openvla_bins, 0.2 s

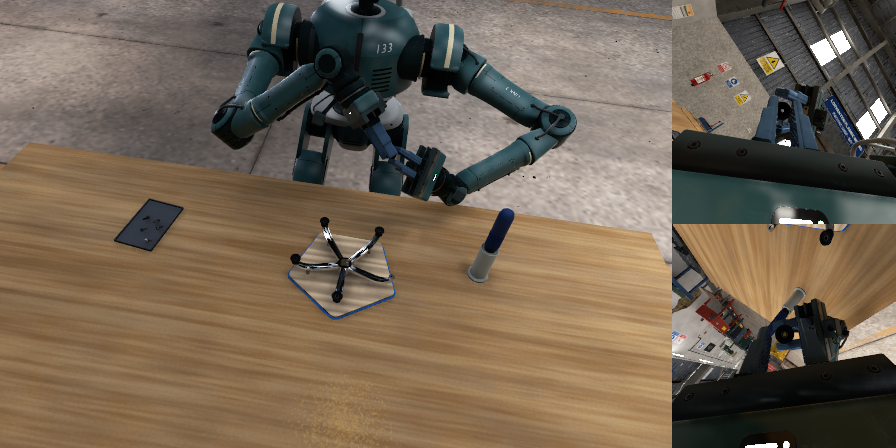R 105 -149 910, 53 83 17, -18 -9 98, 34. L 127 -139 914, -70 -28 -66, 39 -92 -2, 16. Base. Camera 808, 6 -68 -73

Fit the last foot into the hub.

128 128 128 128 128 128 1 128 128 128 128 128 128 0 128 128 128
